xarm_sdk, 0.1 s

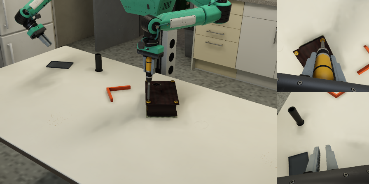R 584 -311 188, -25 67 -70, 94 35 0, 14. L 642 438 240, 3 0 -100, 0 -100 0, 30. Base. Camera 1821 1258 860, -71 -53 -45, -60 80 1
right.set_servo_cartesian([584.3, -310.8, 188.4, -179.7, -45.2, 110.1])
right.set_gripper_position(106)
left.set_servo_cartesian([641.6, 437.9, 240.1, 179.9, -1.6, -0.1])
left.set_gripper_position(229)
base.move(0.0, 0.0, 0.0)

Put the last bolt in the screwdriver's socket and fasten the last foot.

right.set_servo_cartesian([584.3, -310.9, 188.4, -179.8, -45.2, 110.1])
left.set_servo_cartesian([642.0, 438.6, 238.6, 179.8, -1.6, -0.1])
left.set_gripper_position(151)
base.move(0.0, -0.1, 0.0)
